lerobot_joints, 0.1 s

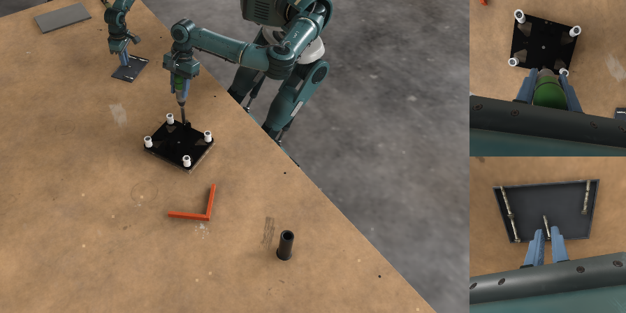R joints 88 41 -107 73 -86 72 -103, 551 -291 35, 0 0 -100, 73 69 0, 13. L joints 100 35 -90 93 -97 94 82, 534 172 220, 24 12 -96, 43 -90 0, 33. Torso joints 332. Base. Camera 987 1182 1256, -34 -52 -78, -83 55 0
{"right_j1.pos": 88.0, "right_j2.pos": 41.5, "right_j3.pos": -106.8, "right_j4.pos": 72.7, "right_j5.pos": -86.2, "right_j6.pos": 72.0, "right_j7.pos": -102.6, "right_grip.pos": 11, "left_j1.pos": 99.7, "left_j2.pos": 35.3, "left_j3.pos": -90.3, "left_j4.pos": 93.2, "left_j5.pos": -97.0, "left_j6.pos": 93.5, "left_j7.pos": 82.3, "left_grip.pos": 30, "t1.pos": 332.2, "forward.pos": 0.0, "left.pos": 0.0, "turn_left.pos": 0.0}

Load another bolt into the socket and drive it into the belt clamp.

{"right_j1.pos": 88.1, "right_j2.pos": 41.5, "right_j3.pos": -106.8, "right_j4.pos": 72.8, "right_j5.pos": -86.2, "right_j6.pos": 72.0, "right_j7.pos": -102.6, "right_grip.pos": 11, "left_j1.pos": 99.7, "left_j2.pos": 35.2, "left_j3.pos": -90.1, "left_j4.pos": 92.8, "left_j5.pos": -96.5, "left_j6.pos": 93.8, "left_j7.pos": 82.1, "left_grip.pos": 0, "t1.pos": 332.0, "forward.pos": 0.0, "left.pos": 0.0, "turn_left.pos": 0.0}
